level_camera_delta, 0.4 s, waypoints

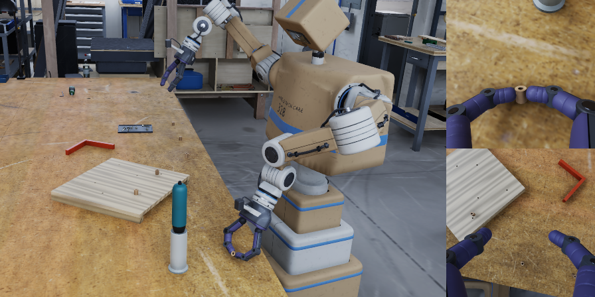R -177 391 1643, -48 85 -21, -40 0 92, 70, tips 0 -44 146, 0 43 147. L 59 673 1021, -45 83 -34, -63 -2 78, 9, tips 0 14 130, 0 -12 130. Base. Camera 1440, 2 35 94, 100 -5 0

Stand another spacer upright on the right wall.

R500500500500500500501t500500501i500500500 L501504500492503507497t500499500i500502499 B500500500
